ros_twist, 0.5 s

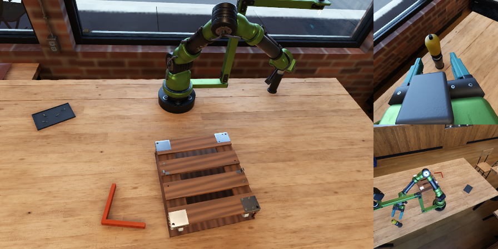R -27 471 179, -65 50 -57, 61 79 0, 70. Camera 837 -120 778, -66 14 -74, 12 99 8

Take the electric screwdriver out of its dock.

twist: {linear: {x: -0.062, y: 0.047, z: -0.056}, angular: {x: 0.00, y: 0.00, z: 0.00}}
gripper: {position: 0.070}
